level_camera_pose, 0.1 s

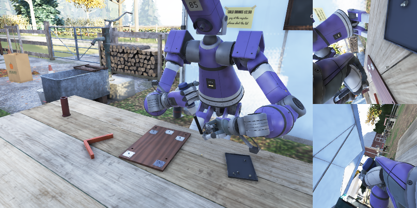R 166 211 751, 91 -41 3, 0 -8 -100, 0, tips 35 64 103, 20 38 68, 5 37 67, -10 34 62. L 176 412 742, -87 46 16, -23 -9 -97, 0, tips 18 -41 106, 19 -51 107, 7 -44 66, -10 -42 59. Base. Camera 498, 0 35 94, 100 0 0
R541553438591459503500492400000t500500500i500500500m500500500r500500500 L544603436413546516477491403000t500500500i500500500m500500500r500500500 B500500500

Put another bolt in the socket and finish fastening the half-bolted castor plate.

Rt500502499i500506489m500507491r499510492 L545605436413546516477491403000t500497499i500502499m500500501
